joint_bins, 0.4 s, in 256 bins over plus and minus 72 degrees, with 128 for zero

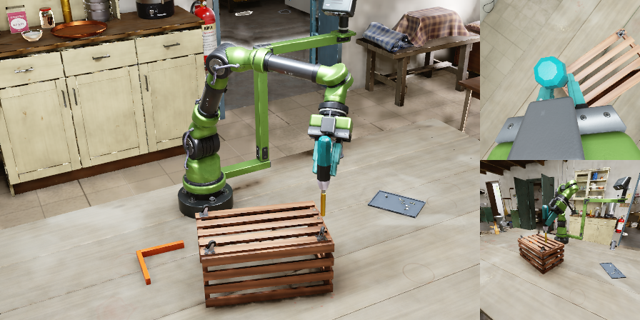R joints -8 21 29 78 -76 95 58, 478 123 317, 44 -42 -80, -69 -72 0, 29. Camera 1514 -548 981, -81 36 -46, 42 90 -4

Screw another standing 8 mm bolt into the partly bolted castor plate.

126 121 130 141 131 127 138 1
